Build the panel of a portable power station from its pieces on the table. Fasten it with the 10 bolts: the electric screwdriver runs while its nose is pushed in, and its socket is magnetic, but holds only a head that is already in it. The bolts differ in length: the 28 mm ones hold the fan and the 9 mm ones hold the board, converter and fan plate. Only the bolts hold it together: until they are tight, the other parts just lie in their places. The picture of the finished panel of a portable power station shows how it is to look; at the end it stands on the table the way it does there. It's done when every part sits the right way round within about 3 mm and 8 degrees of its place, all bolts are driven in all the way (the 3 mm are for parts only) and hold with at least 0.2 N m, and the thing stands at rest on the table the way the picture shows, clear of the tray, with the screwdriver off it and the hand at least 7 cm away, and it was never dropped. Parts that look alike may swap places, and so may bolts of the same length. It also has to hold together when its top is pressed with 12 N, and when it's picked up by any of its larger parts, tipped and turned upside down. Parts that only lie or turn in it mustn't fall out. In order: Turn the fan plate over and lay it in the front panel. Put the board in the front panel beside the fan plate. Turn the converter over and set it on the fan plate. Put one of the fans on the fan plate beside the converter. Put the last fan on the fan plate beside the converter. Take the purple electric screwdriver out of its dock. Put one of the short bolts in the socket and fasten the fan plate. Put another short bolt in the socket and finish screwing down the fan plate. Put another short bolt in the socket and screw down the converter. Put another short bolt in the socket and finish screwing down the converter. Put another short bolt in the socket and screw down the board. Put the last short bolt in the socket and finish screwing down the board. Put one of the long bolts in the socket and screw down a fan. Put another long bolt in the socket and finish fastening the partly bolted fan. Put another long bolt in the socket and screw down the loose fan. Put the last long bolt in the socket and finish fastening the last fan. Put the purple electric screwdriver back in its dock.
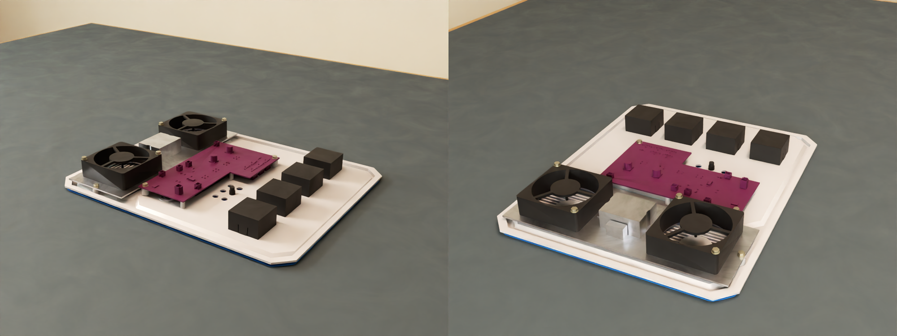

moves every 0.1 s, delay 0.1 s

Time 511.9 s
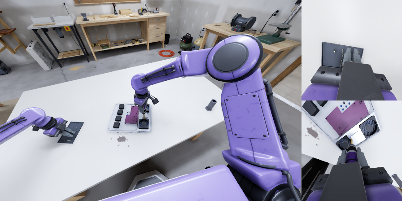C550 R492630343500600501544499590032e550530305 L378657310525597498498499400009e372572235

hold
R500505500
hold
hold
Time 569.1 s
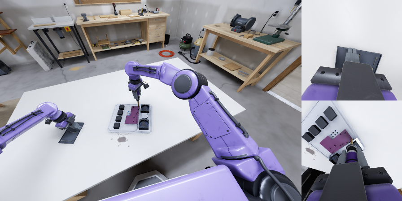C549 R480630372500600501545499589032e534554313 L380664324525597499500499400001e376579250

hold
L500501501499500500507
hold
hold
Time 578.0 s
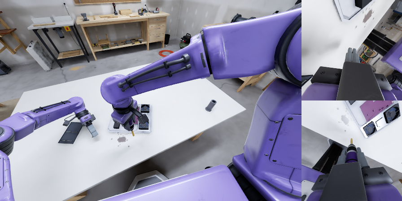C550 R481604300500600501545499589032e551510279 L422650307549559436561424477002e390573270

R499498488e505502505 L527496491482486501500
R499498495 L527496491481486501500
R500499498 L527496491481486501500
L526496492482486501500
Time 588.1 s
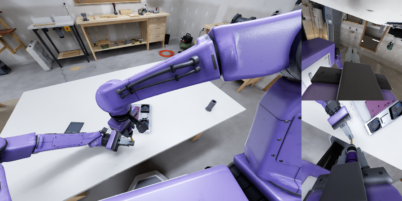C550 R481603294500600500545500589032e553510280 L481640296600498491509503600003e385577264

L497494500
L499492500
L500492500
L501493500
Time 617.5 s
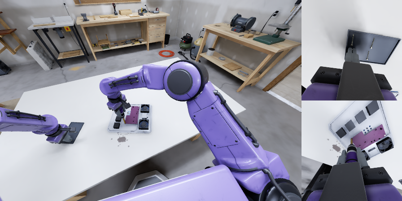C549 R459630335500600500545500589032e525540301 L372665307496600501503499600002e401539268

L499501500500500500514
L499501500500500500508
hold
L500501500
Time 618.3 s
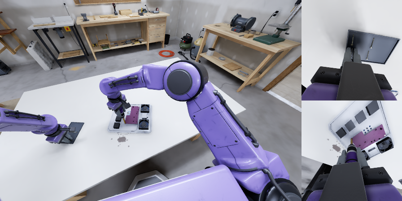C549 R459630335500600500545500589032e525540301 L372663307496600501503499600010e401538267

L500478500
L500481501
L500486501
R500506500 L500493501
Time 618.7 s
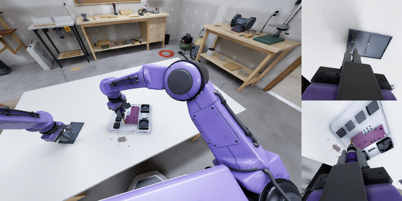C549 R459630335500600500545500589032e525540301 L372656307495600502503499600010e403533264

hold
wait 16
R500505500
hold
hold
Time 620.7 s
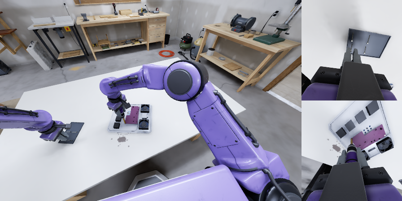C549 R459630335500600500545500589032e525540301 L372655307495600501503499600010e403532264

hold
hold
hold
hold
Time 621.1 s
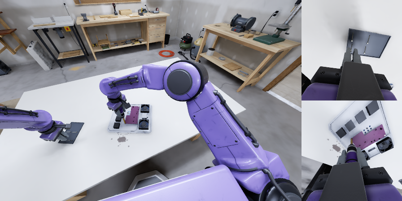C549 R459630335500600500545500589032e525540301 L372655307495600501503499600010e403532264

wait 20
L496501501
L490504501
L482507501499499500500
L477509502500498500500
L477509502500498500500
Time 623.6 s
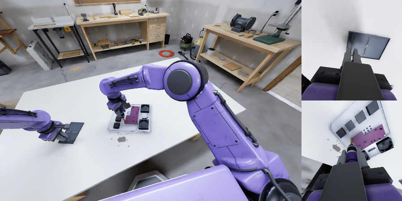C549 R458630335500600500545500589032e525540301 L369656307495600501503499600010e401534264

L480508502500498500500
L486506501
hold
hold
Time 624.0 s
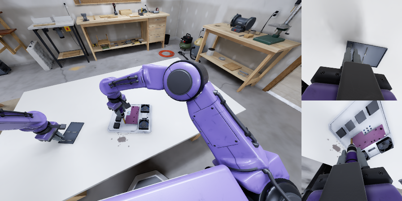C549 R459630335500600500545500589032e525540301 L362659308496600501500499600010e398538264

hold
hold
hold
hold
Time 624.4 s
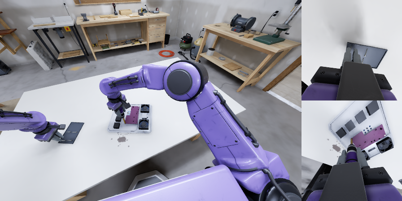C549 R459630335500600500545500589032e525540301 L362659308496600501500499600010e397539264

hold
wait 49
L499501501
L499505501
L500509500500501500500
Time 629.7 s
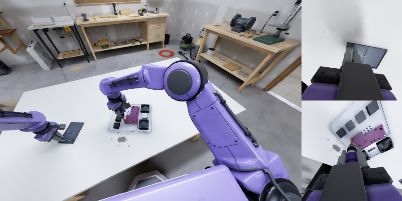C549 R459630335500600500545500589032e525540301 L362659308496600501500499600010e397539264

L501512500
L501511501
L500507501500501500500
hold
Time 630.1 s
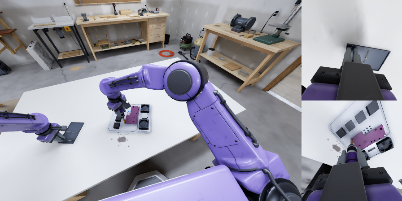C549 R459630335500600500545500589032e525540301 L362662308496600501501499600010e397541265

hold
hold
R501506500
L500501501
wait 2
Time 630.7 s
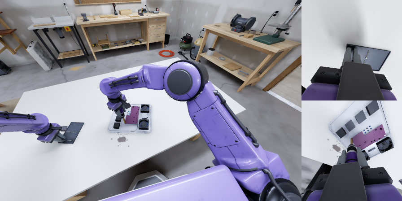C549 R459630335500600500545500589032e525540301 L362663308496600501502499600010e396541265

hold
R500506500
hold
L500502500
L500504500
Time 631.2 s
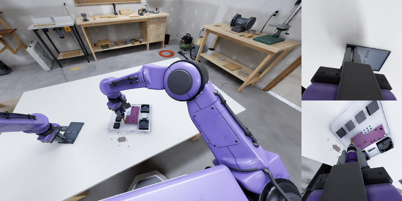C549 R459630335500600500545500589032e525540301 L362663308496600501502499600010e396541265

L500506500
L500505501
hold
R500505500
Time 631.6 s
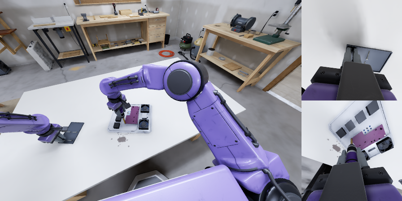C549 R459630335500600500545500589032e525540301 L362664308496600501502499600010e396542266

hold
hold
hold
hold
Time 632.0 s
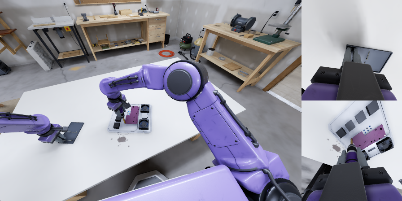C549 R459630335500600500545500589032e525540301 L362664308496600501502499600010e396543266

hold
L500501501500500501497
hold
L500501500500500500497
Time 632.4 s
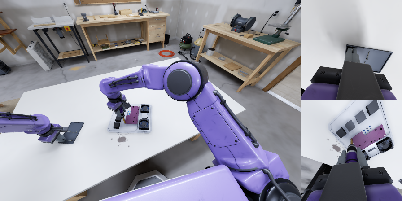C549 R459630335500600500545500589032e525540301 L362665308495600501502499600003e396542266

hold
hold
R500506500
hold
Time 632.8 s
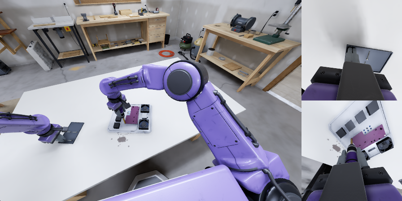C549 R459630335500600500545500589032e525540301 L362665308495600501502499600002e396542266

L500500501500500500507
hold
hold
hold
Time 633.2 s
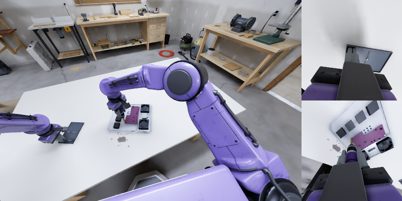C549 R459630335500600500545500589032e525540301 L362664308495600501502499600002e396542266

hold
hold
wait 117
R501503500 L500494501
R501499500e503500502 L500484501
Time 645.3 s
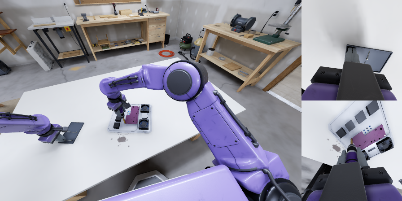C549 R459630335500600500545500589032e525540301 L362664308495600501502499600002e396542266

R500493500e506500504 L511478500499500496500
R500489500 L527479497498500491500
R501480500 L543485494498500484500
R501467500 L553490493498500480500
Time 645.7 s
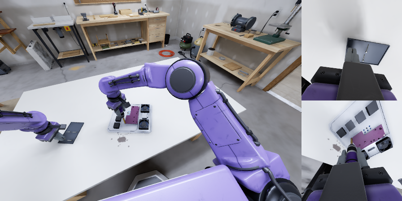C550 R459627335500600500545500589032e527540301 L367657307501600500502500600002e397537262

R503462494 L559494493498500478500
R506463487 L561496494498501478500e484504484
R514470474e521471488 L561496494498501477500
R522477461 L561495493498501477500
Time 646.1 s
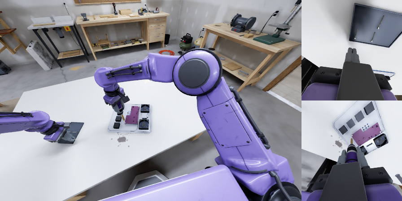C550 R460615333500600501545499589032e530534299 L388655305526596498502501600002e394536257

R527481450 L560495492498500477500
R529483445 L561495493499500477500
R530484444 L560495493499500477500
R529485445e530472474 L560495494498500477500
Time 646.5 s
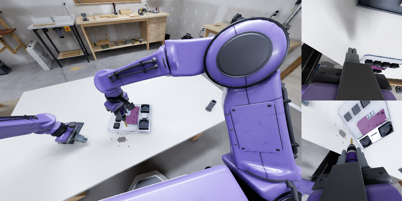C550 R469608316500600501545499589032e539521292 L408654303551586496503502600002e388539252

R527486449 L559494494498501477500
R523487455 L559493494498500477500
R518490466 L559493494499500477500
R512493477 L558493494498500477500
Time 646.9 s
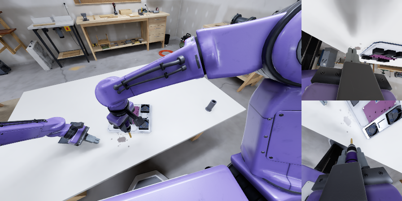C550 R478604299500600501545499589032e549512282 L429651301572569494505503600002e384545251

R506496488 L557493494498500477500
L557493494498500477500
L557492493499500477500
L557492493499500478500
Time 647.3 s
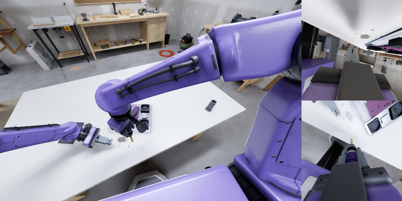C550 R481602294500600500545500589032e553510279 L450649299588547492507504600002e381555253

L554492494499500478500
L551492495498500479500
L544493496498500479500
L538494496498499480500
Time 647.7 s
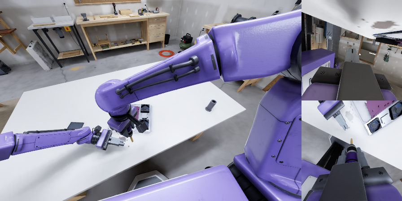C550 R481602294500600500545500589032e553510279 L469646297597522491508504600002e381567258

L532496496499499482500
L527496496499499484500
L519497498499500488500
L510499499
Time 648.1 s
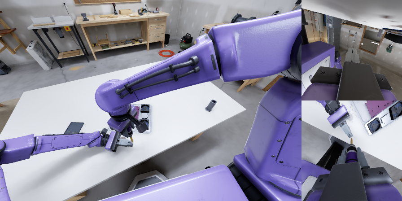C550 R481602294500600500545500589032e553510279 L480644296600501491509503600002e384578262

hold
hold
hold
hold
hold
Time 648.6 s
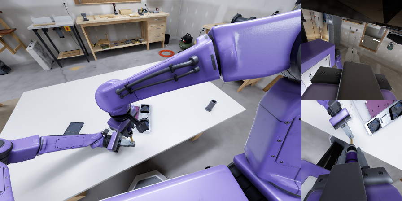C550 R481602294500600500545500589032e553510279 L482644296600497491509503600002e385581263

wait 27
L500498500
L498495500
L497492501
L497492501
L498493500
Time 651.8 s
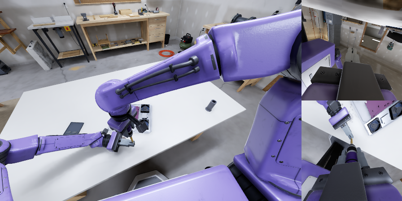C550 R481603294500600500545500589032e553510279 L481643296600497491509503600002e384580263

L499495500
L500496500
hold
hold
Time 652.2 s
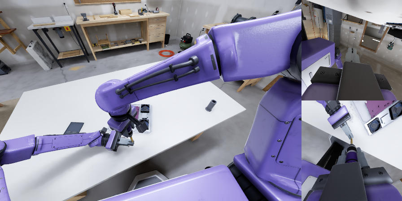C550 R481602294500600500545500589032e553510279 L480641297600497491509503600002e384579262

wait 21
L501499500500500500509
L501498500
L501496500
L500495500
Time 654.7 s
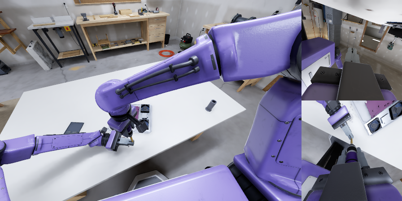C550 R481602294500600500545500589032e553510279 L481640297600497491509503600003e384579262

L500494500500500500509
L500492500
L500492500
L500492499
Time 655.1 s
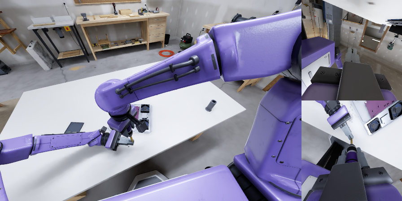C550 R481602294500600501545499589032e553510279 L481638297600498491509503600003e383577261

hold
hold
L501498500
L501502500500500499509
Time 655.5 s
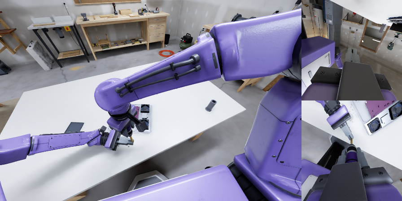C550 R480602294500600500545500589032e553510279 L481637296600498491509503600003e383576261

L500504500
hold
hold
hold
